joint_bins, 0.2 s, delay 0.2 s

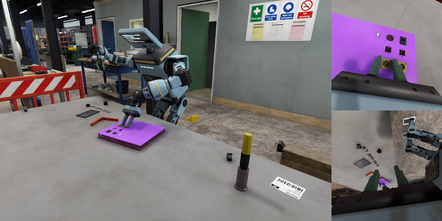R joints 123 83 -67 110 -55 96 124, 405 -367 295, 3 50 -86, -100 -1 -4, 42. L joints 117 55 -109 97 34 -52 -94, 660 376 48, 70 19 -69, 27 -96 0, 31. Torso joints 361. Base. Camera 1273 1349 523, -66 -68 -32, -71 70 0

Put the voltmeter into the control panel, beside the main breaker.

128 128 128 128 128 128 128 97 134 132 130 135 134 123 123 84 128 128 128 128
